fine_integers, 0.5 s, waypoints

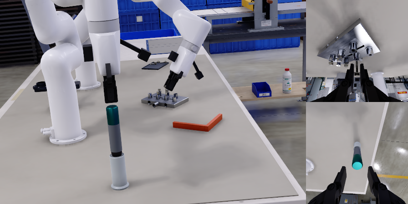R 252 -718 265, 0 0 -100, 9 -100 0, 50. L 437 -34 82, -53 -15 -83, 23 -97 3, 13. Camera 347 -1870 588, 1 95 -30, 100 -3 -7
25185,-71803,26538,-31360,-1411,65,4974,43668,-3384,8204,29019,3339,-8737,1347

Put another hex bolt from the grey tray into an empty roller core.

25165,-71817,26543,-31360,-1411,63,4973,43646,-3332,7370,29040,3367,-8739,47
